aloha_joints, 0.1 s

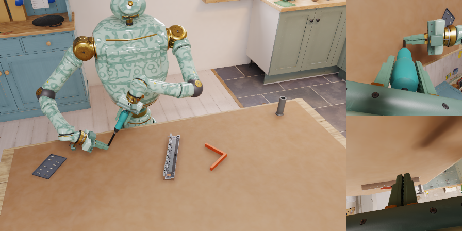R joints 10 50 -25 99 121 -78 119, 367 -217 58, 0 79 -62, -100 0 0, 2. L joints 63 8 -70 107 92 -98 96, 367 -118 209, 0 -50 -87, -35 -81 47, 37. Torso joints 343. Base. Camera 1577 -175 1108, -78 20 -60, 26 97 -1
[1.107, 0.141, -1.222, 1.860, 1.613, -1.702, 1.684, 0.34, 0.169, 0.866, -0.428, 1.731, 2.106, -1.365, 2.083, 0.02, 0.343, 0.000, 0.000, 0.000]

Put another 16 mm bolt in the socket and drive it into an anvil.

[1.101, 0.139, -1.224, 1.861, 1.597, -1.696, 1.684, 0.25, 0.168, 0.864, -0.426, 1.734, 2.116, -1.366, 2.080, 0.03, 0.343, 0.000, 0.000, 0.000]
